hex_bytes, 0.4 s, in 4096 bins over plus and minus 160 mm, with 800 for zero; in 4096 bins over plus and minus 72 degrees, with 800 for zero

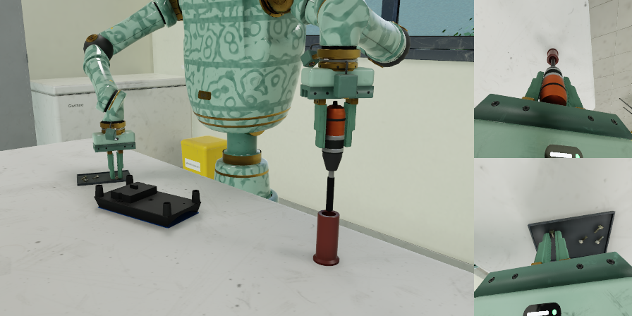R -344 378 1260, 0 100 0, -92 0 -39, 10. L 166 169 769, 0 100 0, 98 0 19, 37. Base. Camera 395, 0 25 97, 100 0 0

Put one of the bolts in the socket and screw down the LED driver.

7FA7FD81B800800800E7D7FB7FE782800800800C1E800800800
